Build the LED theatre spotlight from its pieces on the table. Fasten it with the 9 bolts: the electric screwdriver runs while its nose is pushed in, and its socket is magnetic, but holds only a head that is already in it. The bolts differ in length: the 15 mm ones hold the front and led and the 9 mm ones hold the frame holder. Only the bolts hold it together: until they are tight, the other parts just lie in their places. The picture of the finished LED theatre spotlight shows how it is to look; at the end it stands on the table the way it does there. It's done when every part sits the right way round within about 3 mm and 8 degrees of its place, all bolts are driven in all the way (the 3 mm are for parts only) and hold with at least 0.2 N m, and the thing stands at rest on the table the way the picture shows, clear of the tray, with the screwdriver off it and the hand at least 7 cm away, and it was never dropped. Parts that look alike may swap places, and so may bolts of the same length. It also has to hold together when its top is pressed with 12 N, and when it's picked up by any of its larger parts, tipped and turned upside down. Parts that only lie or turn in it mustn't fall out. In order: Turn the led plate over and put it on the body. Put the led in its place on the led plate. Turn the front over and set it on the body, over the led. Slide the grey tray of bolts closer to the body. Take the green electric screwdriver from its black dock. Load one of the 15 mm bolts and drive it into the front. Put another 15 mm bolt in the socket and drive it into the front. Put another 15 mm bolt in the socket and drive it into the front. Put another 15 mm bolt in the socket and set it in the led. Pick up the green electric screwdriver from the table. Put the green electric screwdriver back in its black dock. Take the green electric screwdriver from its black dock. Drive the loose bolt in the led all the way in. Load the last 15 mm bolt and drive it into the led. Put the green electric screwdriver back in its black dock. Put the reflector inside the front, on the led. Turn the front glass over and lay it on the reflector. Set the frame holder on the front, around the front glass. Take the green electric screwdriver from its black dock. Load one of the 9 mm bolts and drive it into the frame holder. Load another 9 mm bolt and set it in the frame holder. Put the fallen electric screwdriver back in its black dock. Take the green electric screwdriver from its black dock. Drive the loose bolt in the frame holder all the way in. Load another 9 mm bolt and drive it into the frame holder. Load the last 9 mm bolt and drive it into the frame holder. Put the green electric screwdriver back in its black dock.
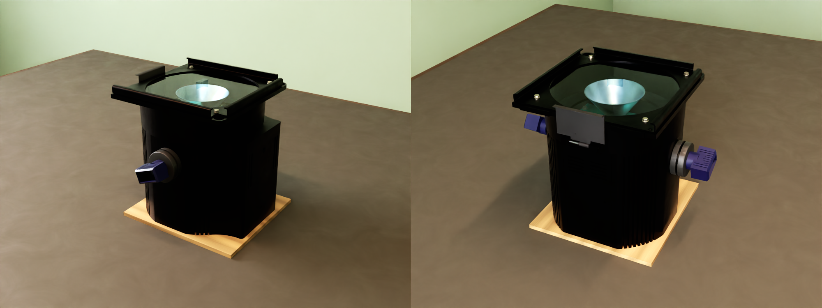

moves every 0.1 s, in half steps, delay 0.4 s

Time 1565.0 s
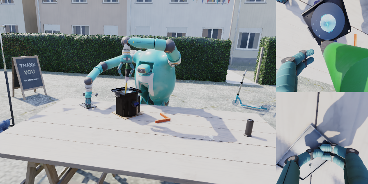C515 R395643654499600499501499400000t500495628i512505630m488504630e415562723 L479559599500600493598501518041t500530645i512472646m488471647e553506599

hold
hold
hold
hold
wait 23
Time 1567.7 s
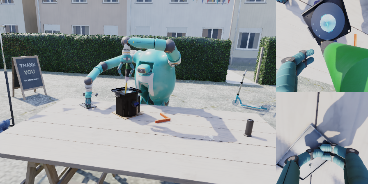C515 R395643654499600499501499400000t500495628i512505630m488504630e415562723 L479559599500600493598501518041t500530645i512472646m488471647e553506599

hold
hold
L501500498498500499500
L500500497496500499500
L500498497496500499500
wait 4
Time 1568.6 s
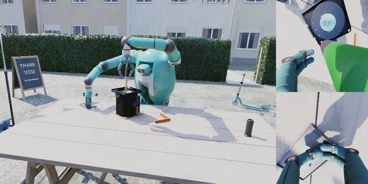C515 R395643654499600499501499400000t500495628i512505630m488504630e415562723 L479559599501600491598501518041t500530645i512472646m488471647e553506600

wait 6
Lt500495500i500504500m500505500
hold
Li500504500m500505500
Lt500496500i500504500m500505500
Lt500496500i500504500m500505500
Lt500496500i500504500m500505500
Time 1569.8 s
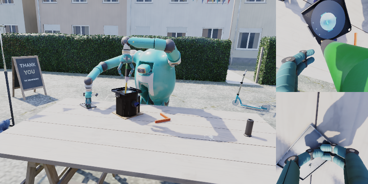C515 R395643654499600499501499400000t500495628i512505630m488504630e415562723 L479559598501600490598501518037t500528645i512473646m488474647e553506600

Lt500496500i500504500m500505500
Lt500496500i500504500m500505500
Lt500496500i500504500m500505500
Lt500496500i500504500m500505500
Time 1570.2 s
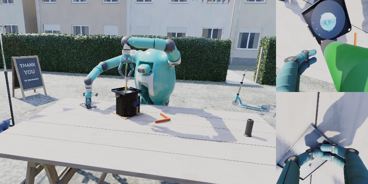C515 R395643654499600499501499400000t500495628i512505630m488504630e415562723 L479559598501600490598501518028t500523645i512477646m488479647e553506600

Lt500496500i500504500m500505500
Lt500496500i500504500m500505500
Lt500496500i500504500m500505500
Lt500496500i500504500m500505500
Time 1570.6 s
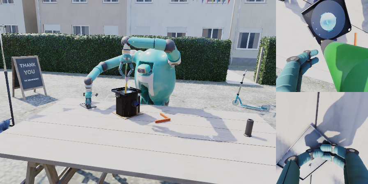C515 R395643654499600499501499400000t500495628i512505630m488504630e415562723 L479559598501600490598501518017t500518645i512483646m488485647e553506600

Lt500496500i500504500m500505500
Lt500496500i500504500m500505500
Lt500496500i500504500m500503500
Lt500496500i500504500
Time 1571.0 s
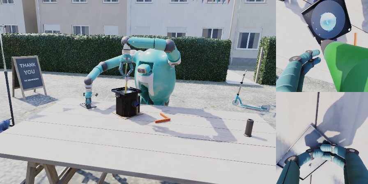C515 R395643654499600499501499400000t500495628i512505630m488504630e415562723 L479559598501600490598501518007t500513645i512487646m488491647e553506600

Lt500496500i500504500
Lt500498499i500501499m500502499
Lt500492496i500506497m500508496
Lt500484491i500512494m500514493
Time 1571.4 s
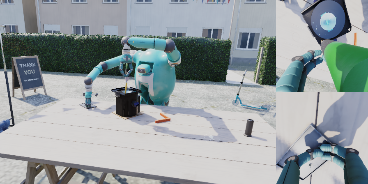C515 R395643654499600499501499400000t500495628i512505630m488504630e415562723 L479559598501600490598501518000t500508645i512492646m488496647e553506600

Lt500479488i500516492m500517491
Lt500481489
hold
Lm500517492
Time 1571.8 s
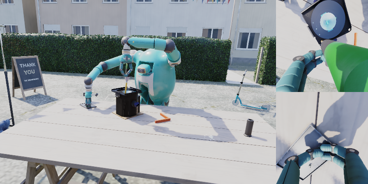C515 R395643654499600499501499400000t500495628i512505630m488504630e415562723 L479559598501600490598501518000t500504644i512495645m488497646e553506600

Lt500484490
Lm500515492
Lt500483490
hold
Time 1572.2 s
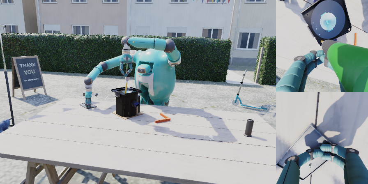C515 R395643654499600499501499400000t500495628i512505630m488504630e415562723 L479559598501600490598501518000t500501643i512497644m488498645e553506600

hold
hold
hold
hold
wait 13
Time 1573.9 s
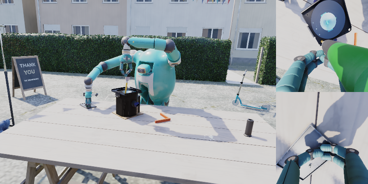C515 R395643654499600499501499400000t500495628i512505630m488504630e415562723 L479559598501600490598501518000t500501643i512497644m488499646e553506600

hold
hold
hold
hold
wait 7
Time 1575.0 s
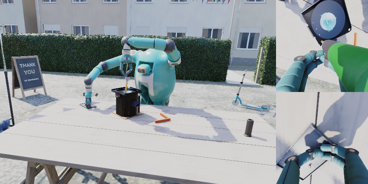C515 R395643654499600499501499400000t500495628i512505630m488504630e415562723 L479559598501600490598501518000t500501643i512497644m488499646e553506600

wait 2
R500498500
R500494500 L500502503
R503484502497506498500 L498504506
R509464504486522488500 L499504509m500516491
R517448507476540478500 L499504509
R528438509467554470500 L499502509m500514492
R536436511464562460500 L500504507
R546438510465564452500 L500504507
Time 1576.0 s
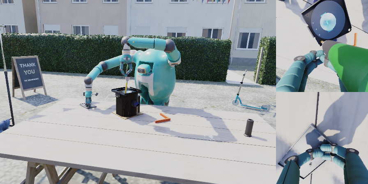C515 R395642654500600499501499400000t500495628i512505630m488504630e414561724 L479559599501600490598501518000t500501643i512497644m488499646e552506600

R555446509467562446500e501502593 L500504507
R559452510471558441500 L499504509
R560454512473554437500 L497502508
R561456511476550432500 L499502504
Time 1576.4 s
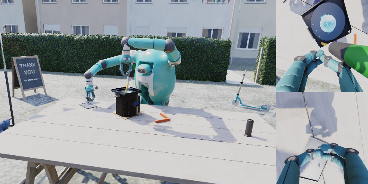C515 R400630655513597477467483407000t500495628i512505630m488504630e410559742 L478560601501600490598501518000t500501643i512497644m488499646e552506600

R562454509480544427500
R560454508480538423500 L500500500
R560454508482534421500
R563454507484528418500t500502499i500499499 L499502502
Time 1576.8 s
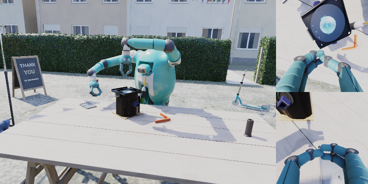C515 R414617657534575443420491441000t500495628i512505630m488504630e411561762 L478561602501600490598501518000t500501643i512497644m488499646e552506600

R563456507485520416500i500498499m500498499
R560458505487514418500t500503498e561584525
R553462505488508426500i500497499m500497499e572594516
R538472505491504447500e564580506
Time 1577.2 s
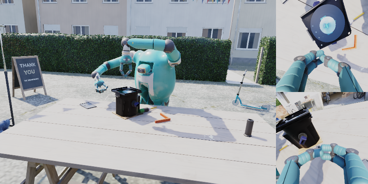C515 R428606658546543422412533466000t500495628i512504629m488504630e417568775 L478561603501600490598501518000t500501643i512497644m488499646e552506600

R524486504496500468500e546552500 L500502500
R510494502498500486500
R503498500498500496500t500503498
L500504500
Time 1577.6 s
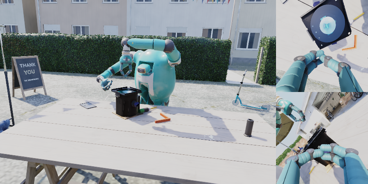C515 R440595659551506414441575470000t500495628i512504629m488504630e430584782 L478561603501600490598501518000t500501643i512497644m488499646e552506600

hold
L498502499
hold
L500502500
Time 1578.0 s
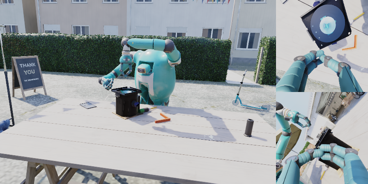C515 R443593660551496414453582468000t500495628i512503629m488503630e436591782 L478561603501600490598501518000t500501643i512497644m488499646e552506600

hold
hold
hold
hold
hold
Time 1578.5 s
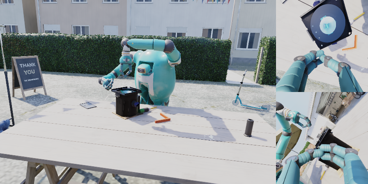C515 R443593660551496414453582468000t500495628i512503629m488503630e436591782 L478562603501600490598501518000t500501643i512497644m488499646e551506600

L500502500
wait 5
L502500501
L502502501
hold
hold
hold
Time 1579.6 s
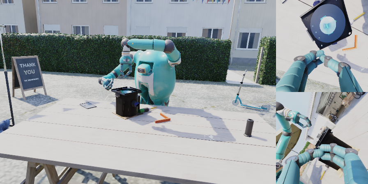C515 R443593660551496414453582468000t500495628i512503629m488503630e436591782 L478562603501600490598501518000t500501643i512497644m488499646e552506600

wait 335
R498500503503500500500 L502502501500502500500t500484490i500512494m500513492
R492496509512500501500 L508512510500512500500t500498496i500500498m500501497
R481492516522500503500 L520524524500524500500t500515501i500486501m500480501
R467482530537500506500 L539534542499542502500t500535503i500472503m500468502e537504485
R454472541550502508500 L553540557496558502500i500474503m500470502
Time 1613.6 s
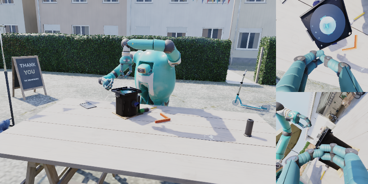C515 R443593660551496414453582468000t500495628i512503629m488503630e436591782 L478562603501600490598501517000t500501643i512497644m488499646e552507600

R451466546556506510500 L559546563495566504500t500523501i500477501m500479500
R449464545557506513500 L559548566495568504500
R450466543558508511500 L560548564494566501500
R449468542557510513500 L554542559493560500500
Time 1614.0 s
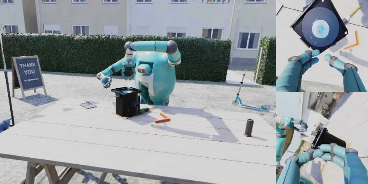C515 R438591665551516415450586487000t500495628i512503629m488503630e428579786 L484568610498599489600502493027t500523645i512480646m488478647e556508598

R446468543556512514500 L541530543493544500500e519504497
R445470544556516514500 L526520525496528499500
R446468546555518516500 L512508511498514499500
R448470547556518517500
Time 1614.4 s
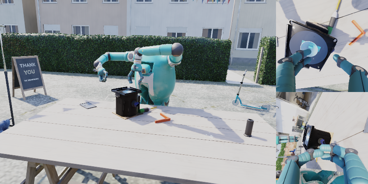C515 R427584675543555428443578526000t500496628i512503629m488503630e418543789 L497578623490599487584502446057t500538645i512463647m488463647e566511594

R448468544555518519500
R451470542553520522500
R451470542550520523500
R455472540546518522500
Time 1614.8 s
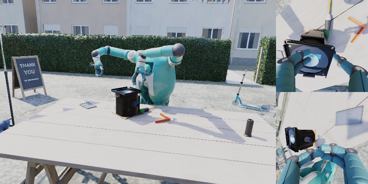C515 R415578686528584453441553560000t500496628i512503629m488503630e417526786 L502582629487598486572500431058t500538645i512463647m488463646e569512594

R466480528536514518500
R479490517524508512500
R492496509511504505500
R499500502
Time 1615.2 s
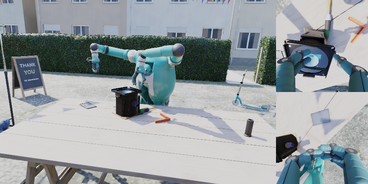C515 R403572696508599486446516583000t500496628i512503629m488503630e413525778 L501582628487598486573500431058t500538645i512463647m488463646e569512594

hold
hold
hold
hold
